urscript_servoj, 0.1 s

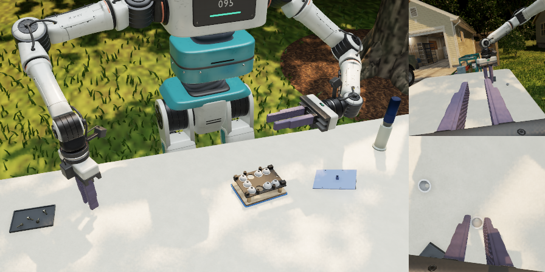R joints 64 83 -91 95 -95 64 -100, 372 -495 39, 0 3 -100, 92 40 1, 24. L joints 33 47 -53 93 -30 54 -100, 430 37 220, 0 -100 1, -100 0 0, 30. Torso joints 392. Base. Camera 1190 -456 831, -75 28 -60, 35 94 0
servoj([1.1201, 1.4432, -1.5811, 1.6629, -1.6556, 1.1171, -1.7464]) # right
rq_move(207) # right
servoj([0.5683, 0.8159, -0.9318, 1.6172, -0.5201, 0.9472, -1.7512]) # left
rq_move(196) # left
set_torso([0.392])
set_base([0.000, 0.000, 0.0000])

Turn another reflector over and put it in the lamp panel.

servoj([1.1396, 1.4537, -1.5427, 1.6930, -1.5541, 1.1544, -1.7430]) # right
rq_move(212) # right
